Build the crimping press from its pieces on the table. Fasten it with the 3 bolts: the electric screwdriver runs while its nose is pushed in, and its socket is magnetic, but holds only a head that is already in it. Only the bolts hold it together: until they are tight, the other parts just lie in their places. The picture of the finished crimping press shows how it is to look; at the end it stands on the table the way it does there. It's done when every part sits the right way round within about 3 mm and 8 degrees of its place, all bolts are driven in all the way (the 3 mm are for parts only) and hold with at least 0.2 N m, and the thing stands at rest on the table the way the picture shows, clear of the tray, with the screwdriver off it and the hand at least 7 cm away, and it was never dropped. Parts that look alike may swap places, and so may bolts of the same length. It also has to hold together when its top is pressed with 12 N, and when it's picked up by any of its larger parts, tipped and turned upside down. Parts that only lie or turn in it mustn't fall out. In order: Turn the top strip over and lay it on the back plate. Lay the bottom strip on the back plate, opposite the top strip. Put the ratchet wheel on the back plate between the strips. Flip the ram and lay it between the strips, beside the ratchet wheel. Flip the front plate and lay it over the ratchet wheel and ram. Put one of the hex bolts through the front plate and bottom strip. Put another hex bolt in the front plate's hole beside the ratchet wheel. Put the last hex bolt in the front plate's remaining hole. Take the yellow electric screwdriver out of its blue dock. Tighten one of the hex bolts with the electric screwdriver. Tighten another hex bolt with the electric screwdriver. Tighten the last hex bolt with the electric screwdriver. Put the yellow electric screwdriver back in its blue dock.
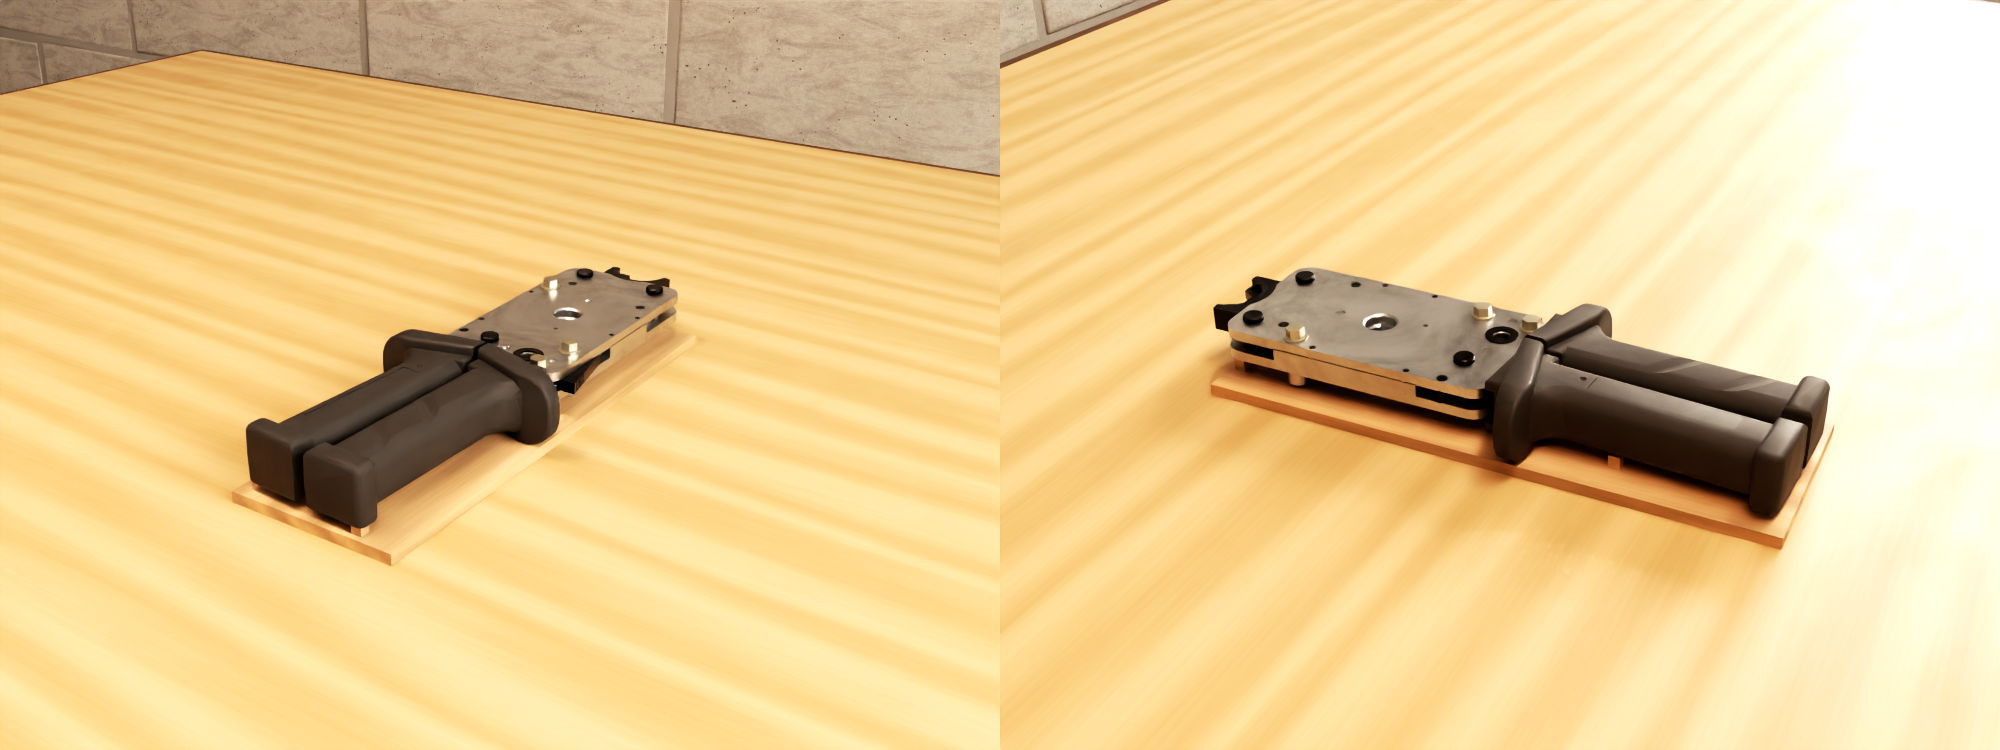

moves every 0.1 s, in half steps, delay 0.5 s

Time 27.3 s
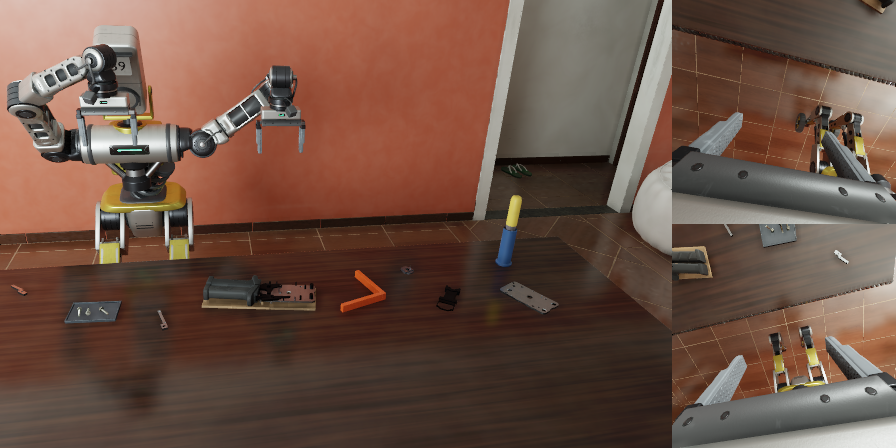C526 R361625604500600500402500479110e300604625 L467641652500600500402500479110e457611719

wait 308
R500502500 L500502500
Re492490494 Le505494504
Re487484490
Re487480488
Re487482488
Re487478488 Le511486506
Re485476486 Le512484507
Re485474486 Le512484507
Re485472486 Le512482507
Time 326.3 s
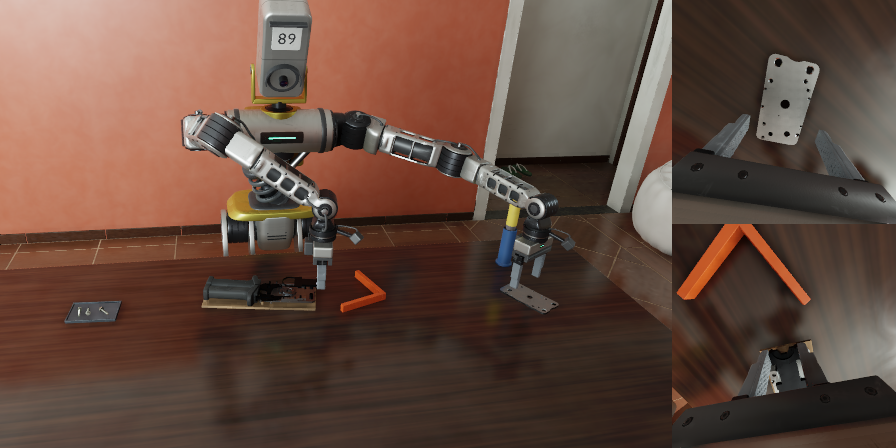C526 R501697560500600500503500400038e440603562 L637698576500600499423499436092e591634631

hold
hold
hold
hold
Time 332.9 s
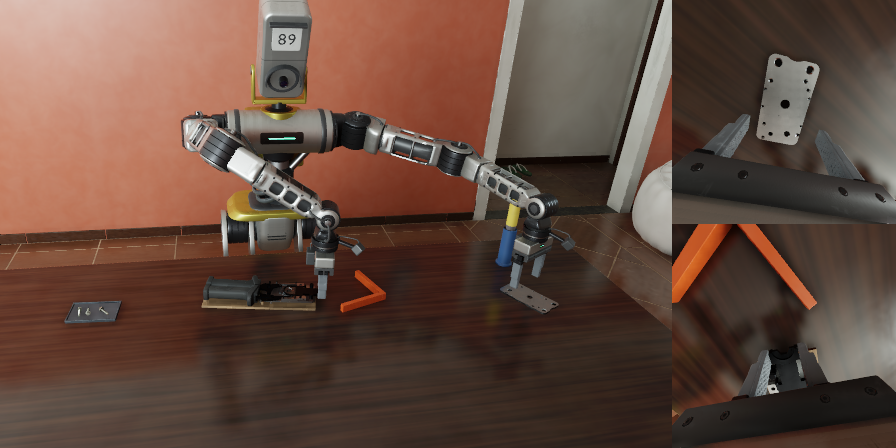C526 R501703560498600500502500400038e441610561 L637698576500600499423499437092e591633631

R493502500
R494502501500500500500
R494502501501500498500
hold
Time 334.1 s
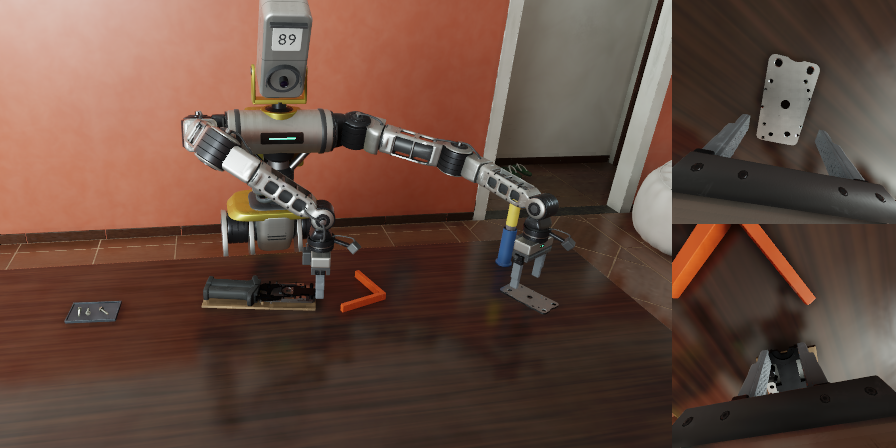C526 R500703560501600500503500400038e438609560 L637698576500600499423499436092e591633631

hold
hold
hold
hold
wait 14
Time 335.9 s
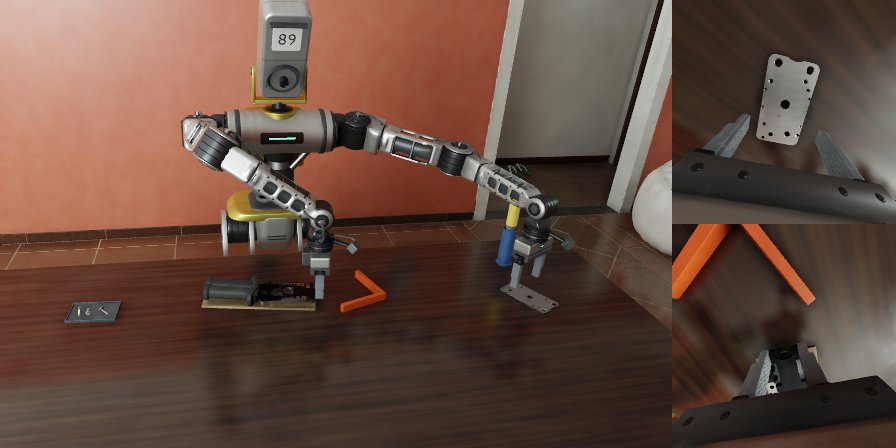C526 R500703560502600500502500400038e438610560 L637698576500600499423499436092e591633631

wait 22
R496500499
R497494500
R498488499
R506488499500500500500
R511492498500500497500
R510496500
hold
hold
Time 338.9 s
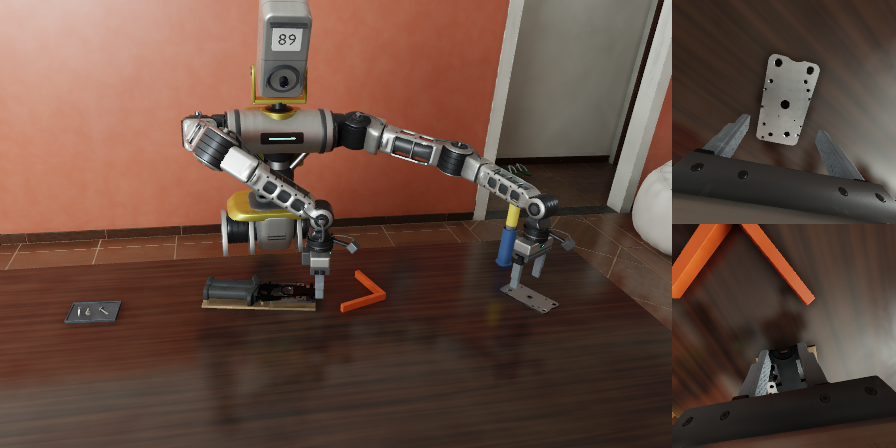C526 R500703560502600500503500400038e438609560 L637698576500600499423499437092e591633631

R500500500
hold
hold
hold
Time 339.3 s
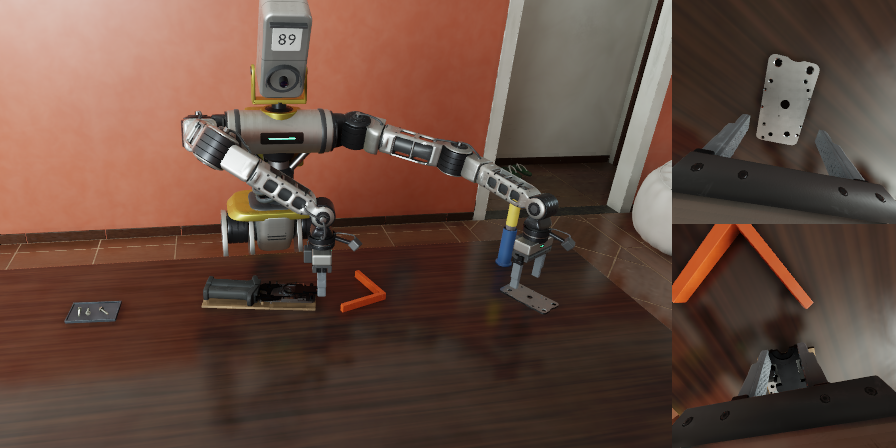C526 R501701560503600500503500400038e438609560 L637698576500600499423499437092e591633631

hold
R500500500
R501502498
R500504500
R500504503
hold
R500500497
R500500497
R499502502
hold
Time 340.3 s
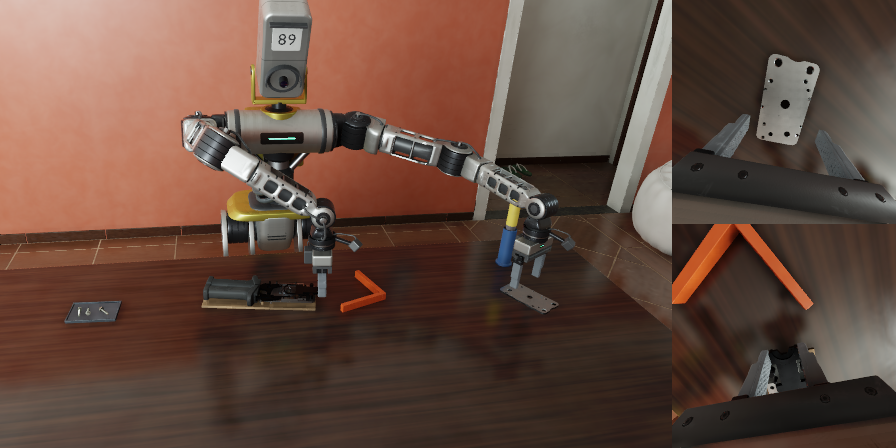C526 R501702560503600500503500400038e438609560 L637698576500600499423499436092e591633631

R500504500
R501504498
R500506500
hold
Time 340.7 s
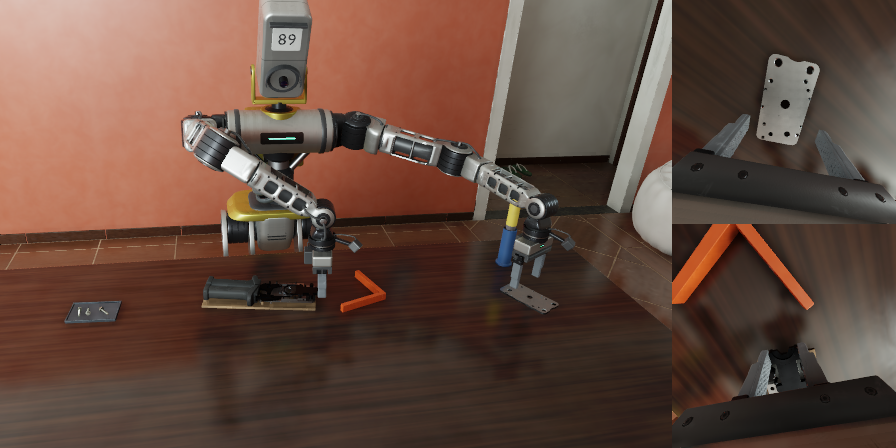C526 R501702560503600500502500400038e438610560 L637698576500600499423499436092e591633631

hold
hold
hold
hold
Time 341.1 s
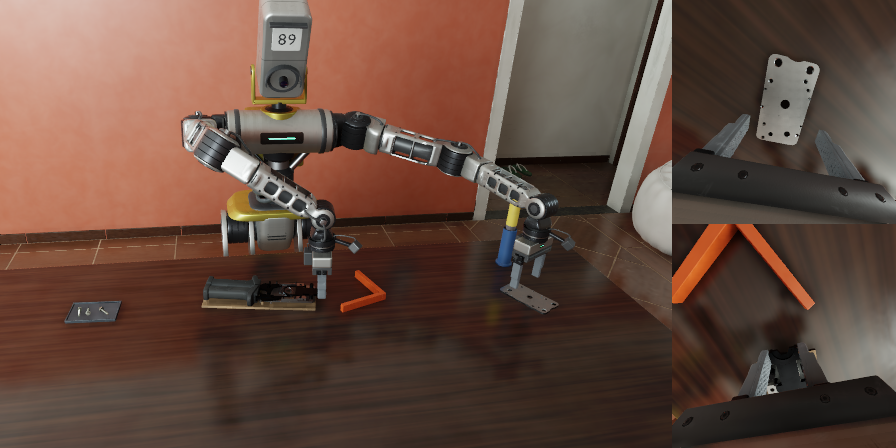C526 R501703560503600500502500400038e438610560 L637698576500600499423499436092e591633631

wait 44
R497502500
R494502501
R493502500
R493502500
R491502498
hold
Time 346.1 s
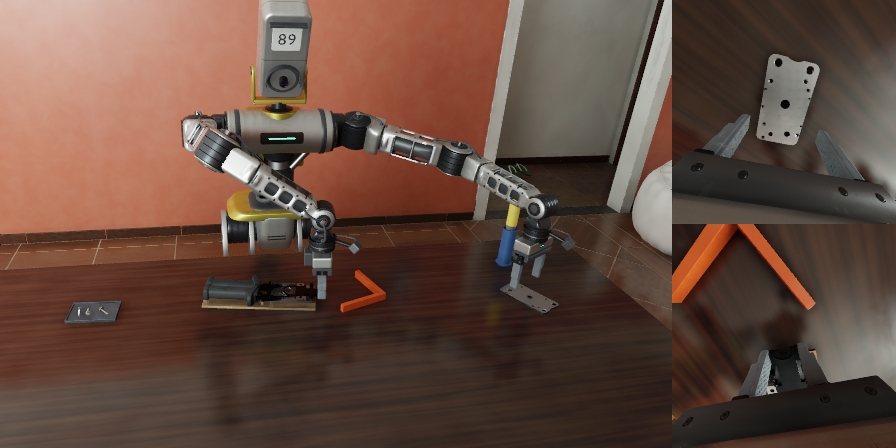C526 R501703560503600500503500400038e438610560 L637698576500600499423499436092e591633631

R494504498
R494504498500500500500
R496504499500500497500
R497504498
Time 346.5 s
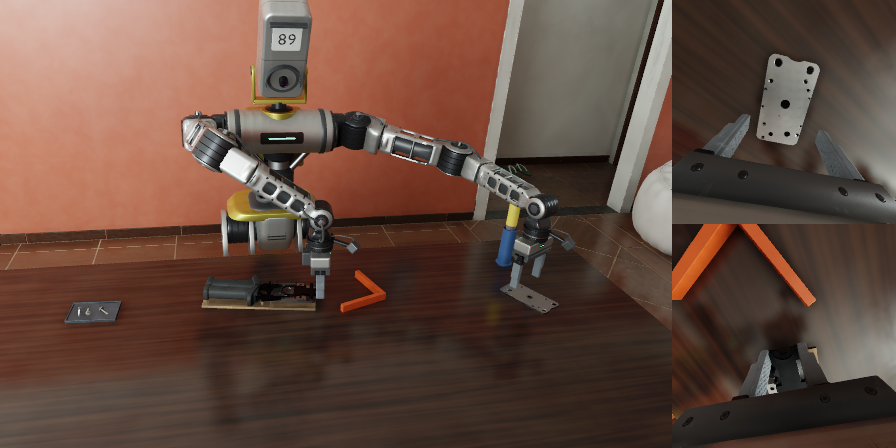C526 R500703560504600500503500400038e437610560 L637698576500600499423499436092e591633631

R498502499500500497500
R498502499500500497500
R498502499500498497500
R498502499500498497500
hold
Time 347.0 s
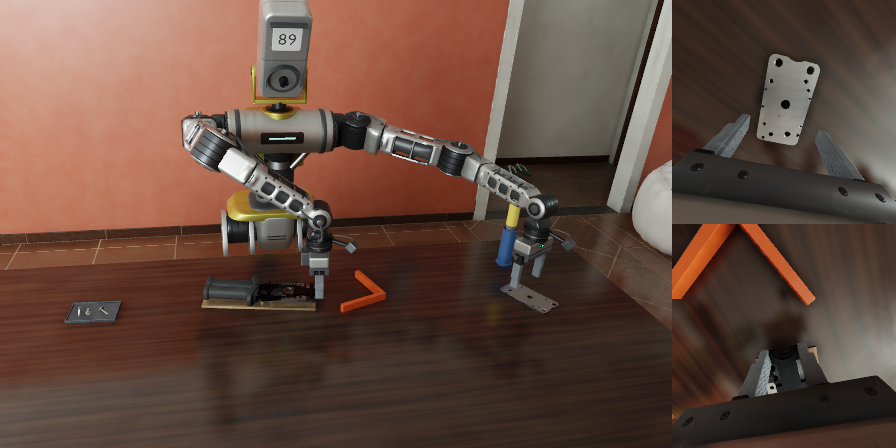C526 R500703560505600500502500400038e436610559 L637698576500600499423499436092e591633631

hold
hold
hold
hold
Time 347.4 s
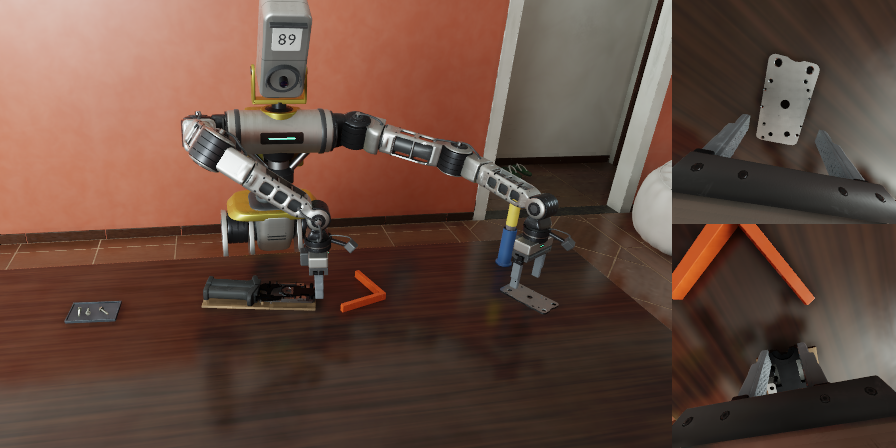C526 R500703560506600500502500400038e435610559 L637698576500600499423499437092e591633631

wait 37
R498498499
R498496499500500497500
R498494499
R498492499500500497500
R498490499501500496500
R498490499500500493500
R498492499500500490500
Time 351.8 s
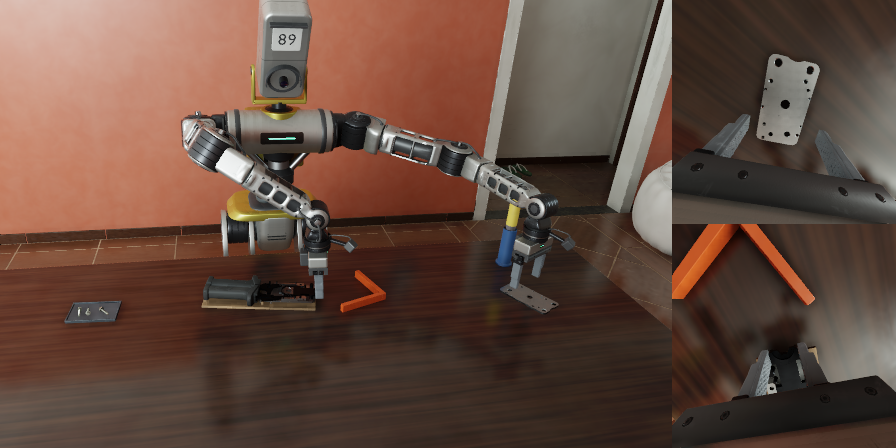C526 R500703560507600500503500400038e435610559 L637698576500600499423499436092e591633631

R500494500499500492500
R499494502500500493500
R500492500500500493500
R498492499502500491500
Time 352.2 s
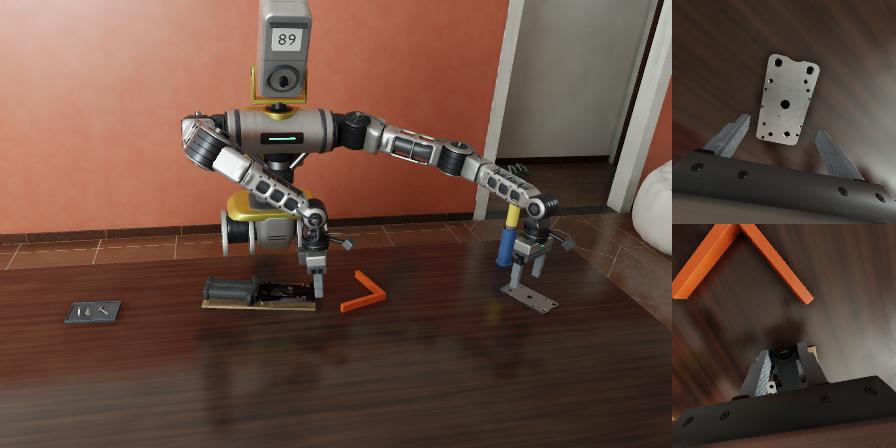C526 R500702560510600500503500400038e433609558 L637698576500600499423499437092e591633631

R498494499500500493500
R497500500
R497504500
R498506499e504496501
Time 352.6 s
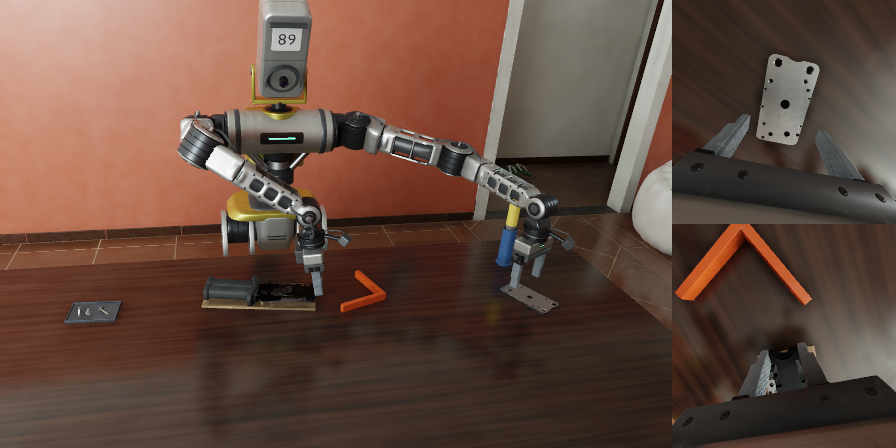C526 R499701560516599500503500400038e429608558 L637698576500600499423499436092e591633631

R500504500
R503500500
R503500500
R504500501
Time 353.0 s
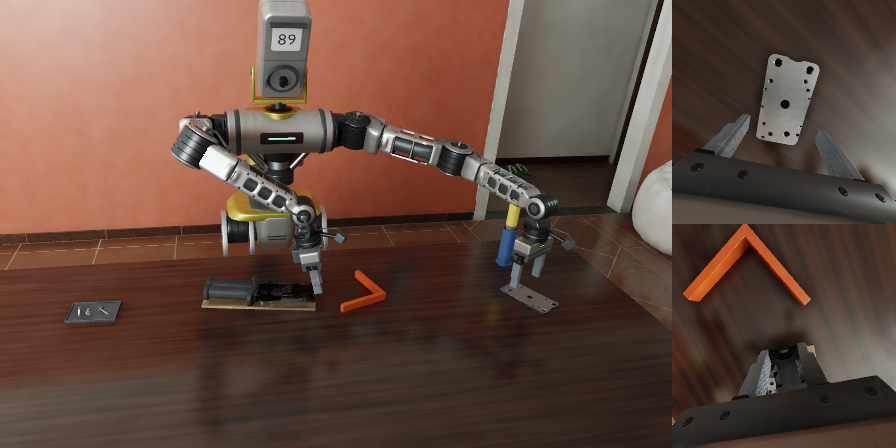C526 R499700560521598500503500400038e426608557 L637698576500600499423499436092e591633631

R504500501
hold
R503498500500500503500
R502494501500500510500
